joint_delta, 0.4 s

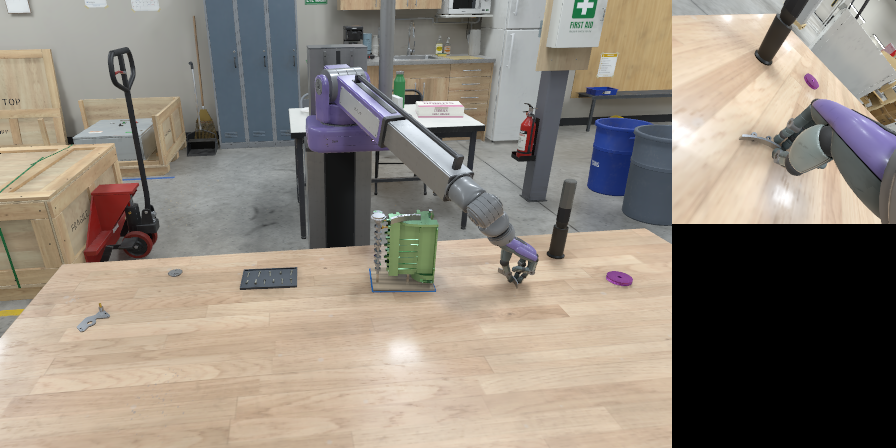R joints -21 75 284 38 -66 -83, 725 375 17, 1 0 -100, -1 100 0, 5, tips 15 38 122, 24 58 122, 7 58 123, -9 31 78, -18 32 71. Torso joints 679. Base. Camera 1733 -184 659, -91 8 -42, 10 100 -1

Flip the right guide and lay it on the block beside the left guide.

R500500500500500500495t500506498i500496499m500496499r500500499l500500500 B500500500
